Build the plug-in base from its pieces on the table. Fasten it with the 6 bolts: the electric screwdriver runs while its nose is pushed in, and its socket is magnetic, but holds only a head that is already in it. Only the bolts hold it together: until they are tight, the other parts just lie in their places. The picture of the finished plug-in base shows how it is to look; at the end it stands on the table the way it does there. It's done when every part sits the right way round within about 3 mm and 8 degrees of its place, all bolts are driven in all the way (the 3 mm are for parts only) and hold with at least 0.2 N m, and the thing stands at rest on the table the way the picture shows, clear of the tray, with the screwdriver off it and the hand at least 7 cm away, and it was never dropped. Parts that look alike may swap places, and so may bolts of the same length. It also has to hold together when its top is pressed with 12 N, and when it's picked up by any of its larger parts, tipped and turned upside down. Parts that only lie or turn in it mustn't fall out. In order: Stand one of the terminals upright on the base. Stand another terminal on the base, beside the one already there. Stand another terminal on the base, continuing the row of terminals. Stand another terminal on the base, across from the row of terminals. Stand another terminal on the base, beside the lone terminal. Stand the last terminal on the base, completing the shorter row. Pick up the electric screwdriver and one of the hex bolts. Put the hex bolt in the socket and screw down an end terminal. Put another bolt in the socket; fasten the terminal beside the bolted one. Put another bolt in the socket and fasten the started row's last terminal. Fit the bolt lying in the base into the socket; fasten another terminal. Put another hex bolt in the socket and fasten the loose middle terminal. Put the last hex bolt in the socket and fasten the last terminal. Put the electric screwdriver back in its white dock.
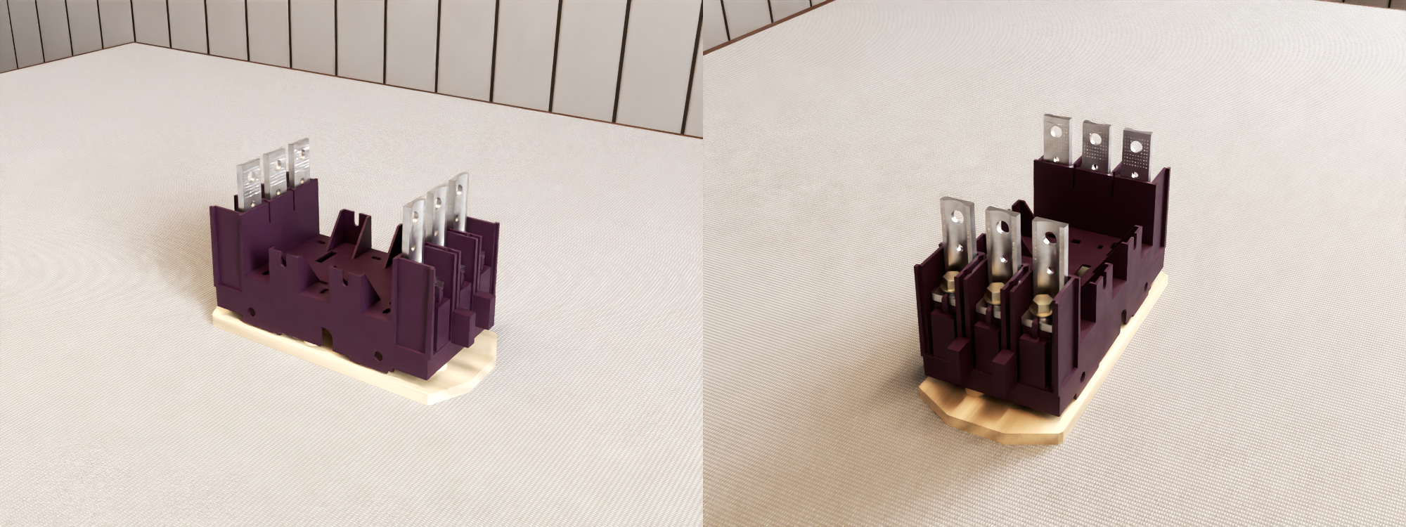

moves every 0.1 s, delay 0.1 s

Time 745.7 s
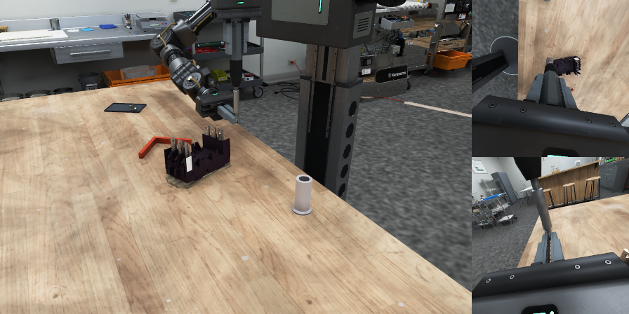C526 R498590496554516417416499446005e437564610 L498546496500600500410500457029e558461483

L501503500
hold
hold
hold
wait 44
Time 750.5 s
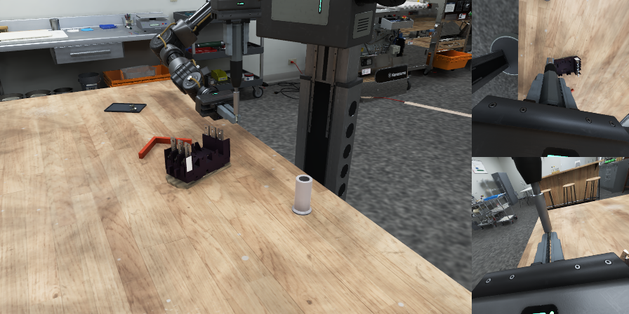C526 R498590496554516417416499445005e437564611 L498547496500600500410500457029e558461483

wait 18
R500499500499500499517
hold
R500500501
hold
R500500502
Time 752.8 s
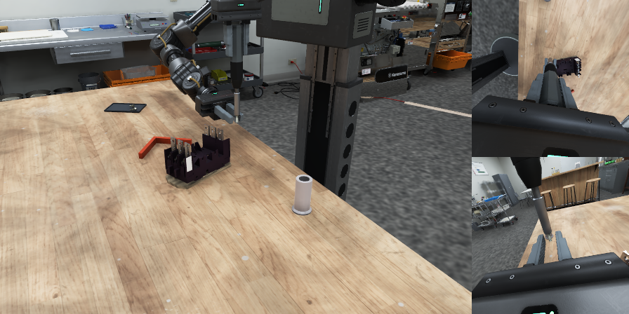C526 R498589496554515417416500446022e437565611 L498548496500600500410500457029e557461483

R497499506
R494498510
R491498514
R489498516501500501478
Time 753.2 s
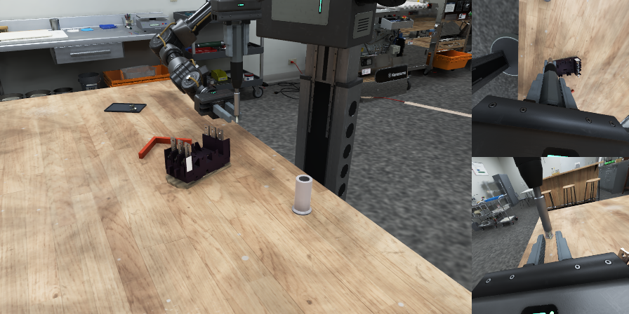C526 R496589499554515417416500446022e435564615 L498548496500600500410500457029e557461483

R485500517504499502500
R483504513507498503500
R481510508511497505500 L500499502
R477515502516495507500 L498500505
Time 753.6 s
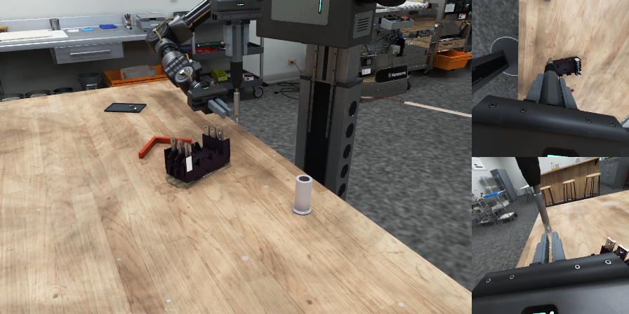C526 R490590505555522419417501444000e430558618 L498547496500600500410500457029e557461483

R472518499521494509500 L495502511
R469521498524493510500 L491505517
R469522499525492510500 L489508522
R470522499525492509500 L487512524
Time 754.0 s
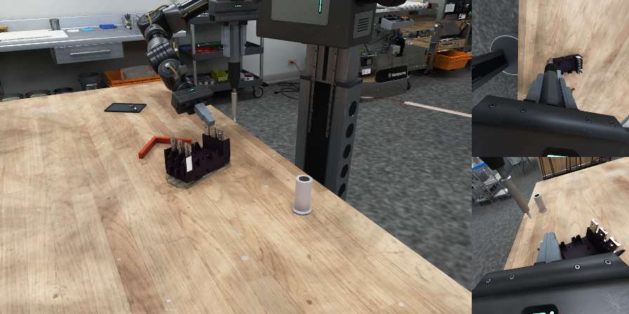C526 R478598505557552436422509438000e426543607 L495549501500600500410500457029e553463486

R475520499522493508500 L486516523
R482519498518494507500 L488519518e481511510
R490519497513495505500 L492520511
R497518496508497504500 L495520505
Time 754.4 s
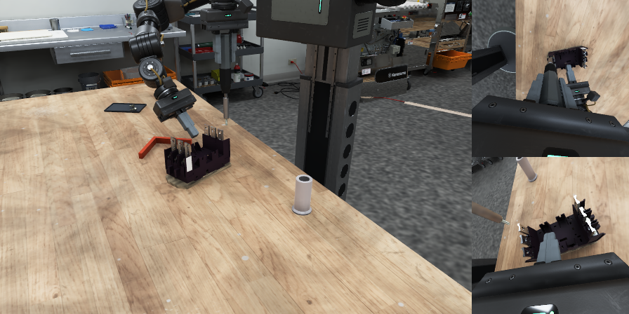C526 R468607504555573460427520435000e430533590 L490557510500600500410500457029e545468490

R504518495504499502500 L497518501
R507517495502500501500 L499516500
R507514496 L500512500
R506510497 L500508500
